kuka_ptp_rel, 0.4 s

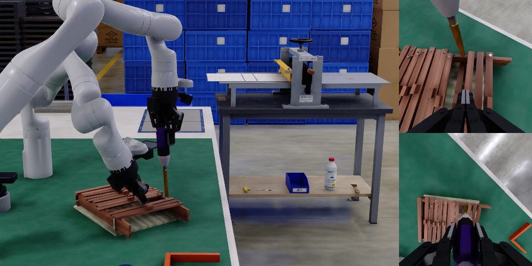R joints 15 41 -39 69 27 78 -10, 523 -28 232, 2 -2 -100, 67 -75 2, 34. L joints 56 60 -15 62 -137 -79 58, 453 -107 76, 35 40 -85, 66 -74 -8, 0. Camera 585 -1731 669, 2 97 -24, 100 -2 0

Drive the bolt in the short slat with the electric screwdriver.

R: PTP_REL {A1 0.05, A2 0.02, A3 0.01, A4 -0.07, A5 0.00, A6 0.04, A7 -0.01}
R: GRIP(0.0)
L: GRIP(0.1)
